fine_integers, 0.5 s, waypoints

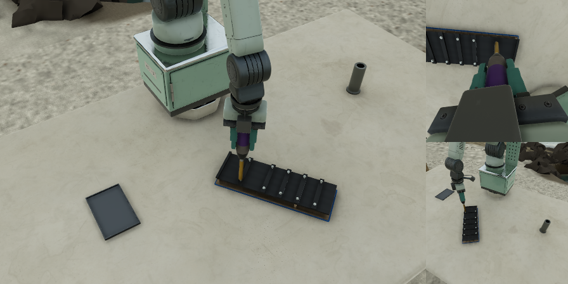R 392 -72 176, -1 0 -100, -63 -77 1, 33. Camera 944 -500 898, -59 36 -72, 53 85 -1
39199,-7247,17636,29549,-10558,-106,3334

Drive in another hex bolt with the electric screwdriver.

39190,-7244,18158,29557,-10559,-99,27
